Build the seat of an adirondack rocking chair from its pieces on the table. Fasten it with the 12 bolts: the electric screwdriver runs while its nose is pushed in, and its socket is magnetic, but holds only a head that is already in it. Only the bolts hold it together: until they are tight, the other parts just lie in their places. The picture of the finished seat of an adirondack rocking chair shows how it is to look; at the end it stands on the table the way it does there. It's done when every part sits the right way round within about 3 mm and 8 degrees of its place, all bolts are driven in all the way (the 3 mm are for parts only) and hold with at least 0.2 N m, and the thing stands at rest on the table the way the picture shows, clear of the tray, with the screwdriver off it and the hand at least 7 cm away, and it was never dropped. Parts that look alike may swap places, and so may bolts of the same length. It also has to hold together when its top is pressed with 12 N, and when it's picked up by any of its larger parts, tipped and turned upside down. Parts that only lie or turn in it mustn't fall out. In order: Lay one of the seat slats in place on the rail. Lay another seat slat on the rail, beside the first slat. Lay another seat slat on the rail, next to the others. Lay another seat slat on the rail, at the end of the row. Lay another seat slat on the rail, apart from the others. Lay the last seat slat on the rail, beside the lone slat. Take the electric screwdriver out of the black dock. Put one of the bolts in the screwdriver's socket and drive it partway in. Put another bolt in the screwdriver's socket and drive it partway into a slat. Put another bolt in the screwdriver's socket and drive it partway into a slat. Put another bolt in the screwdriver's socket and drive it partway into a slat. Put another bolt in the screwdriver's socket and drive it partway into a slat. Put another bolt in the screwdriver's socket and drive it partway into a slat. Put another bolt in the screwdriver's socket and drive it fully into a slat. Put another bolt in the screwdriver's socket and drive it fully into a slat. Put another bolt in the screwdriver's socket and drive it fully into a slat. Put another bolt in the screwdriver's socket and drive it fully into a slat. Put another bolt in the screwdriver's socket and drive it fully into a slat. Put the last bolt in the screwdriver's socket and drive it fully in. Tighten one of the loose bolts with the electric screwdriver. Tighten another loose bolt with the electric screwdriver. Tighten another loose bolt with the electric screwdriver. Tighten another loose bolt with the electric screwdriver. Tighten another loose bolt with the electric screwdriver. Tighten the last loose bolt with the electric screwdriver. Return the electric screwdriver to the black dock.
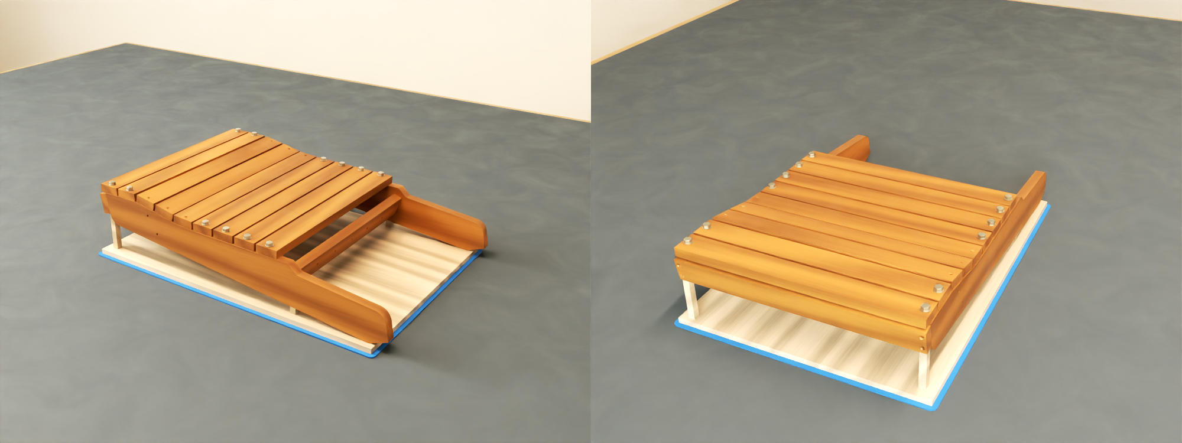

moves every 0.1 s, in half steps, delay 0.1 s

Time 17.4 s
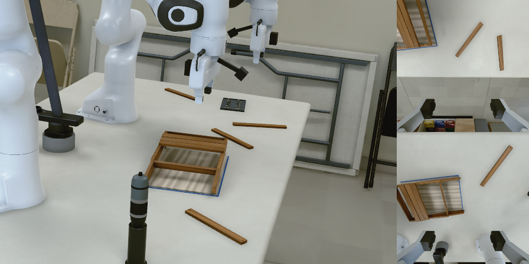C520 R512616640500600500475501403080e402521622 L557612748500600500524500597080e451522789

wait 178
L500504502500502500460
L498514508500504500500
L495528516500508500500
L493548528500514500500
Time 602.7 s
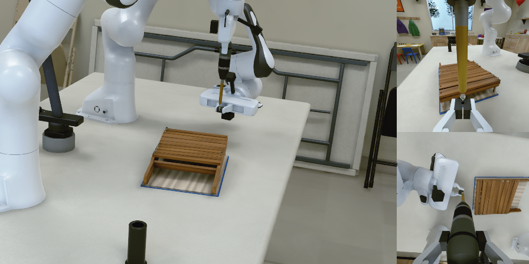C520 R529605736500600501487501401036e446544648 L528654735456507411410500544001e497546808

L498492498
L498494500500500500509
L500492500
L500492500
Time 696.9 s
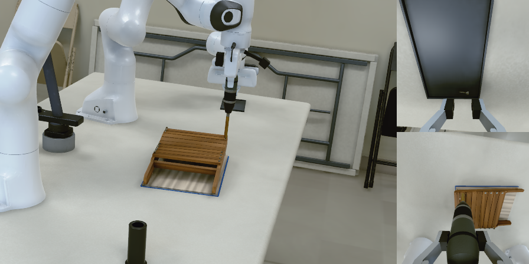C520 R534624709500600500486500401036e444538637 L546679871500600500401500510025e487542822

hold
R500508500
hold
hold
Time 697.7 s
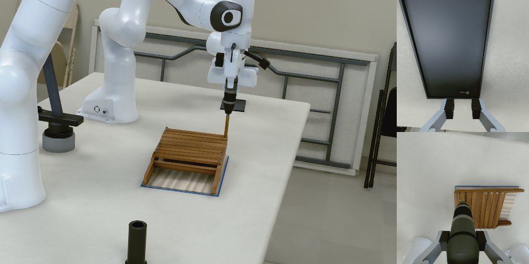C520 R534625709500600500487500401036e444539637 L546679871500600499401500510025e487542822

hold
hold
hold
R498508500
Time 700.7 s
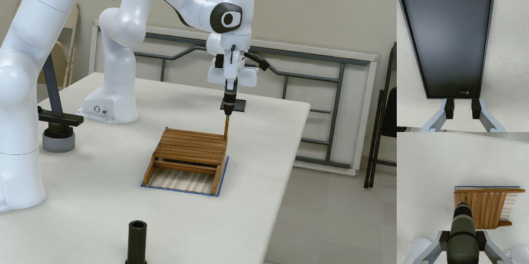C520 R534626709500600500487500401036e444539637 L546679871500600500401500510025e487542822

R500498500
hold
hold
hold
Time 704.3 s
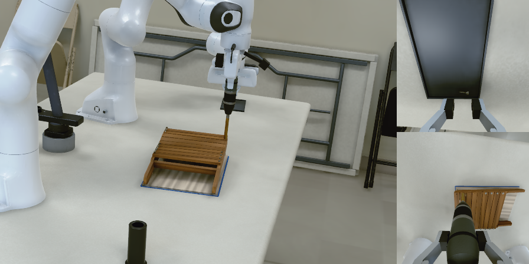C520 R534625709500600500487500401036e444539637 L546679871500600500401500510025e487542822

hold
hold
hold
hold
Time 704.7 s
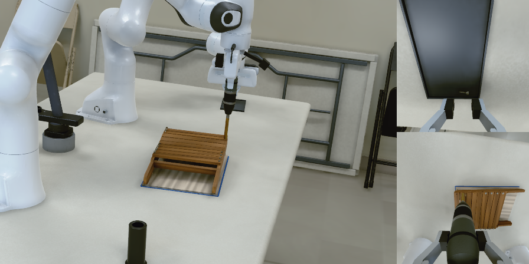C520 R534625709500600500487500401036e444539637 L546679871500600500401500510025e487542822

hold
hold
hold
hold
hold
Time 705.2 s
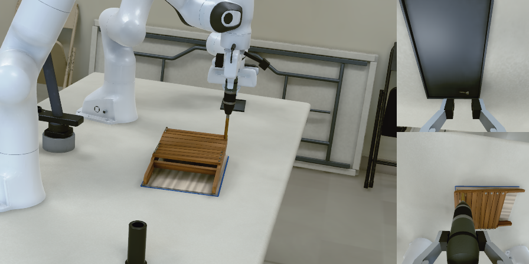C520 R534625709500600500487500401036e444539637 L546679871500600499401500510025e487542822

hold
hold
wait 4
L500502500
L500508500
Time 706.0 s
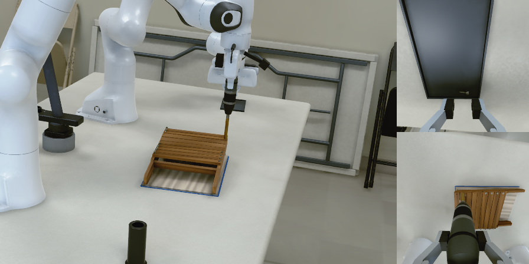C520 R534625709500600500487500401036e444539637 L546679871500600500401500510025e487542822

L498516498
L498520498
L498520498
L498514498
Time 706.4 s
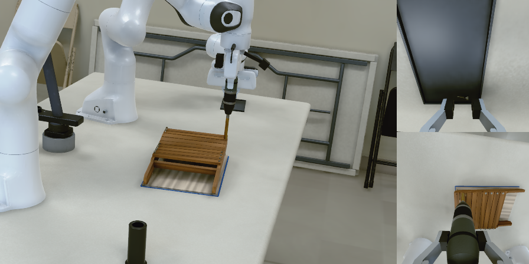C520 R534625709500600500487501401036e444539637 L545682871500600499401500510025e489544823

L498510498
L500506502
L500504502
hold
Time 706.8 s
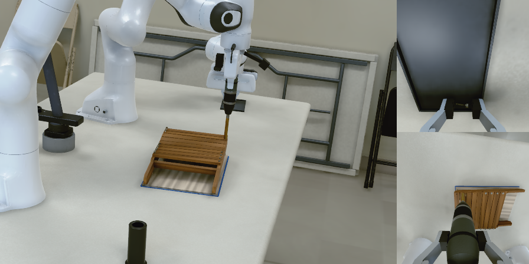C520 R534625709500600500487500401036e444539637 L545685870500600499401500510025e490545824

hold
L500500500500500500497
L500500500500500500496
L500500500500500500497
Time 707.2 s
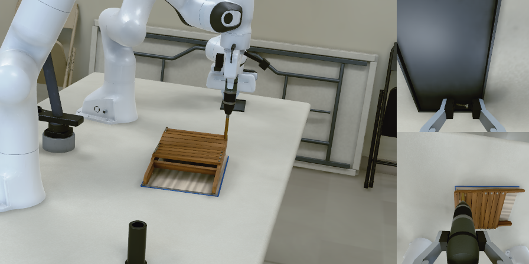C520 R534625709500600500487500401036e444539637 L545685871500600499401500510022e490545824

hold
L500500500500500500497
hold
hold
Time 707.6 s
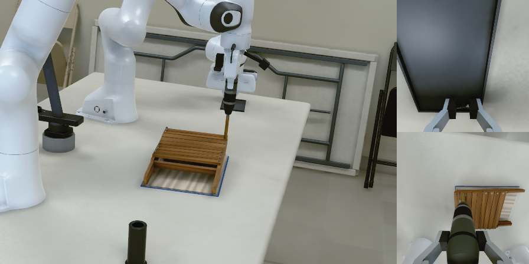C520 R534625709500600500486500401036e444539637 L545685870500600499401500510018e490545824

hold
hold
hold
hold
hold
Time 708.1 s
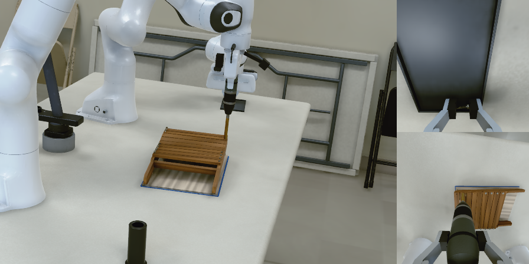C520 R534625709500600500486500401036e444539637 L545685870500600499401500510018e490545824

hold
hold
L500500498
L502500494
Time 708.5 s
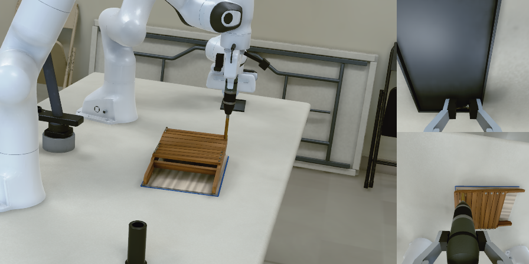C520 R534625709500600500487500401036e444539637 L545685870500600499401500510018e490545824

L502498492
L499498490
hold
L500500496500500500505
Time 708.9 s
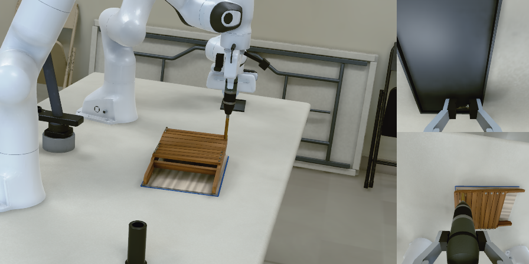C520 R534625709500600500487500401036e444539637 L545685869500600500401500510018e490545823

hold
hold
hold
hold
hold
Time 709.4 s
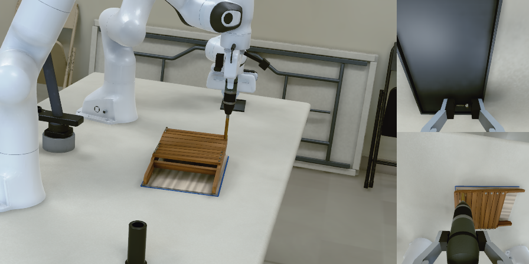C520 R534625709500600500486500401036e444539637 L545685869500600500401500510023e490545823

hold
hold
L500500500500500500497
L500494500500504500496
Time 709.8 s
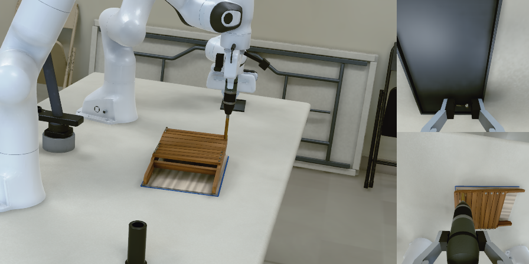C520 R534625709500600500486500401036e444539637 L545685869500600500401500510023e490545823

L500486500500510500508
L502484502500530500500
L504492502500552500497
L504496504500570500500
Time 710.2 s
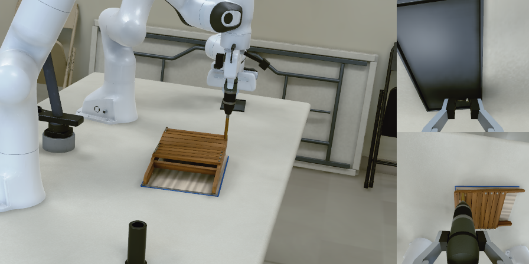C520 R534625709500600500487500401036e444539637 L545682869500600500404500527021e488543823

L504496502500582500500
L504496502498588500497
L504496502498588500500
L504496504500586498497
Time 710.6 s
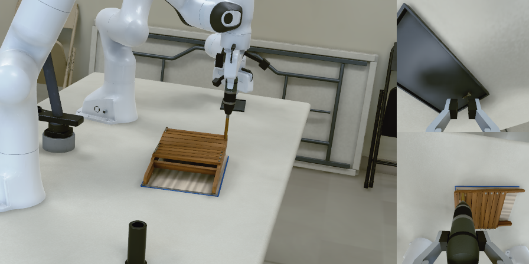C520 R534625709500600500487501401036e444539637 L546682869499600500438500579014e486543827

L506494502500584498500
L504496502500570500500
L502498502498552500500
L502500500498536500500
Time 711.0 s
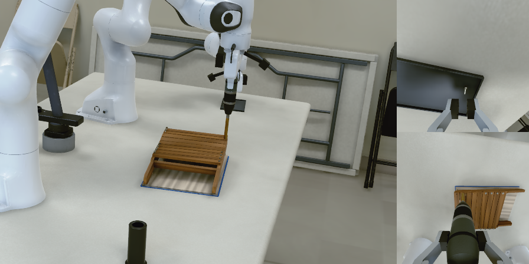C520 R534625709500600500486500401036e444539637 L547681869499600501492499600011e483543830

L500498500500524500500
L502498498500514500503e492500508
L500500502500508498500
hold
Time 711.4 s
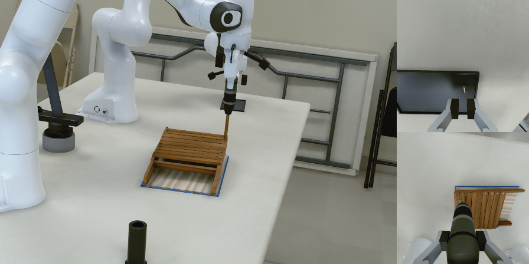C520 R534625709500600500487500401036e444539637 L547680870499600500509500600012e481543832

L500500500500500500497
hold
L500500500500500500500
hold
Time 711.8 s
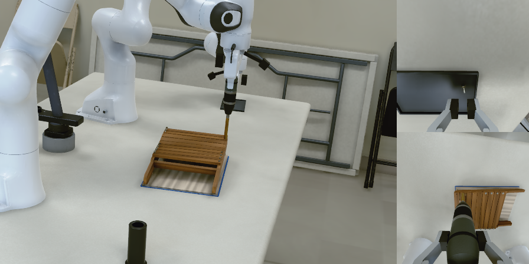C520 R534625709500600500486500401036e444539637 L547680870500600500510500599011e481543833

hold
hold
hold
L500500500500500500503
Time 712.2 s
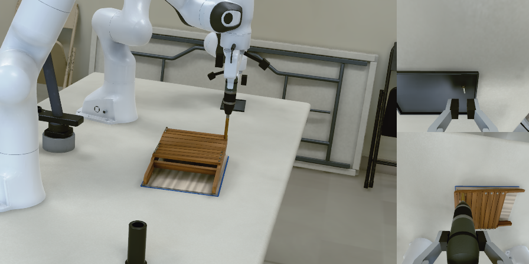C520 R534625709500600500486500401036e444539637 L547681869500600500510500599011e481543833

hold
hold
L500500500500500500497
hold
hold
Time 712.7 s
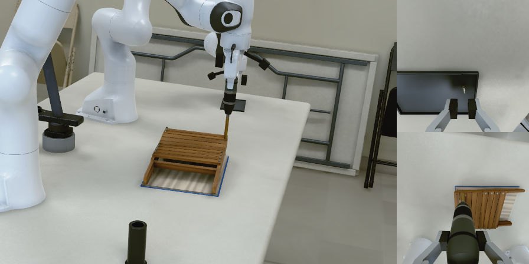C520 R534625709500600500486500401036e444539637 L547681869500600500510500599014e481543833

hold
hold
hold
L500506502
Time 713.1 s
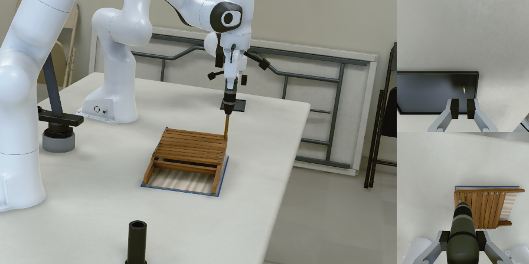C520 R534625709500600500486500401036e444539637 L547681869500600500510500599011e481543833

L500512504500500500503
L498516502
L500516500
L500514500500500500496
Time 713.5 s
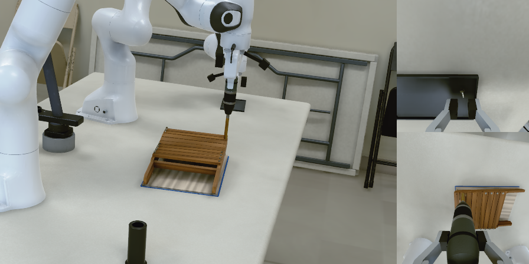C520 R534625709500600500486501401036e444539637 L547683870500600500510500599014e482545834

L500510500
hold
L500506498
hold
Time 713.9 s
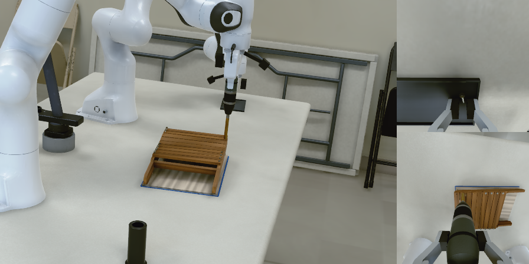C520 R534625709500600500486500401036e444539637 L547685870500600500510500599010e483546835

L500502500
L500500500500500500490
hold
hold
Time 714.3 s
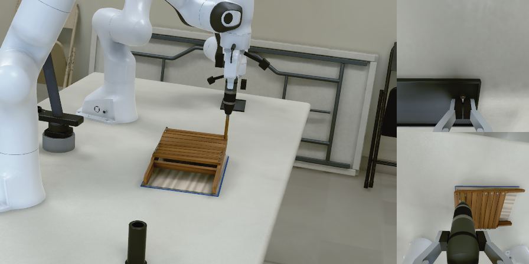C520 R534625709500600500486500401036e444539637 L547685870500600500510500599001e483546835

hold
hold
hold
hold
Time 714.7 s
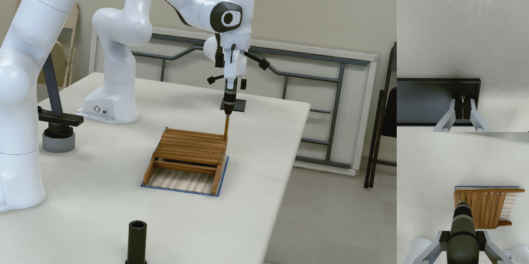C520 R534625709500600500486500401036e444539637 L547685870500600500510500599001e483546835

hold
hold
hold
hold
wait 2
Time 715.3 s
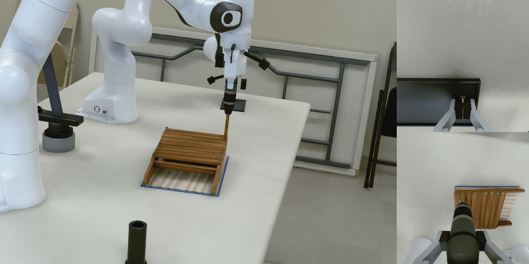C520 R534625709500600500486500401036e444539637 L547685870500600500510500599001e483546835

hold
hold
hold
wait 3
L500490500
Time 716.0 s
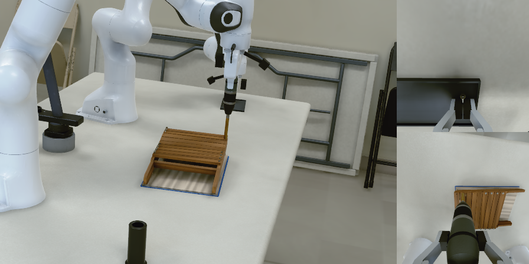C520 R534625709500600500486500401036e444539637 L547685870500600500510500599001e483546835

L500478496
L499466476500494500500
L495464448498486500500
L494468420500480502500
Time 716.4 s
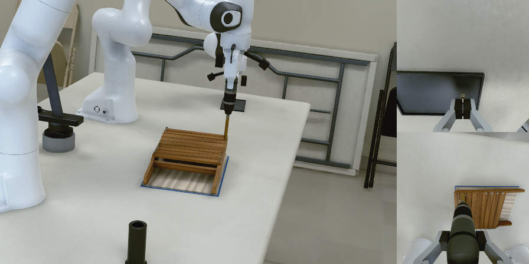C520 R534625709500600500486501401036e444539637 L547680866500600500507500600001e481543832

L489478402498476502500
L486482395498472502500
R500500500 L483482395498472502500
L484482393496474504500
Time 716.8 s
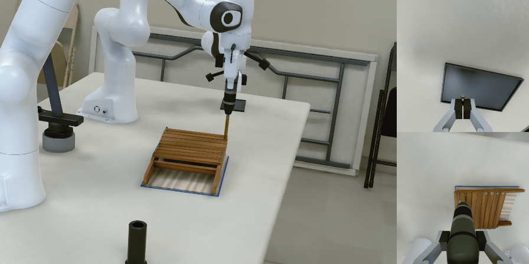C520 R534625709500600500487500401036e444539637 L544675845500600499487501599001e478536821

L486482393494474504500
L486484393494472504500
L484484393492472506500
L484482393488474509500
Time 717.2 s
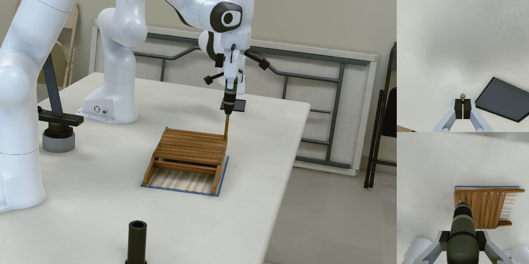C520 R534625709500600500486500401036e444539637 L541671822498600495466504594001e474530810

L486478391485474511500
L484478391481474515500
L484478391479474517500
L484478391473474521500
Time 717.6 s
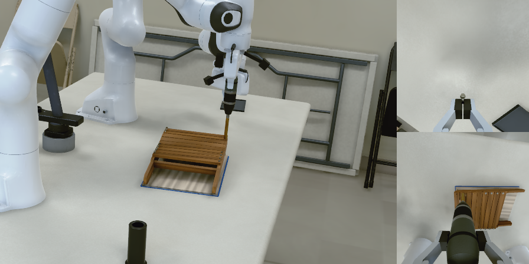C520 R534625709500600500486500401036e444539637 L537667799491598483447510584001e470527801

L482476393467474526500
R500490498 L482480391460476530500
R500478500 L486480389454476536500
R497458514 L486478389444478545500e546522532
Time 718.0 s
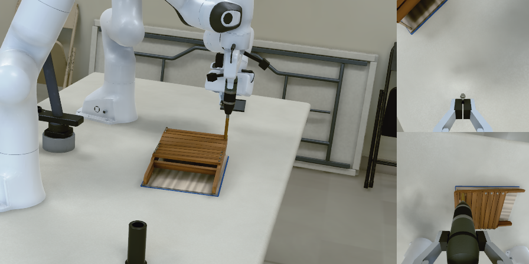C520 R534625708500600501486501401036e444538637 L533662775479588457429516568001e468526797

R492446532 L486474389436480549500
R487442557 L488472390433482554500
R486442575 L490474394435484555500
R484446585 L493480412445488551500
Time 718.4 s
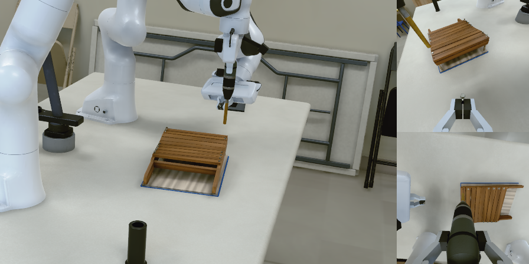C520 R532614717500600501486501401036e442538639 L530657751461549422414512550001e480532804

R488448579 L494482430454492540500
R491458561 L496486452467496528500
R492470544 L498492470479498517500
R495488526 L501496484487498511500
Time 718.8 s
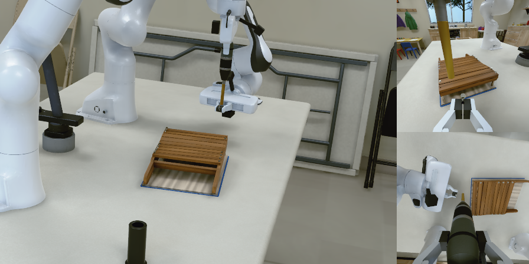C520 R530604732500600500486500401036e445542646 L528654737456514411410501544001e494544812

R497502514 L499500490490498507500
R498510504 L500500494
R498506502
R498502500 L502498500
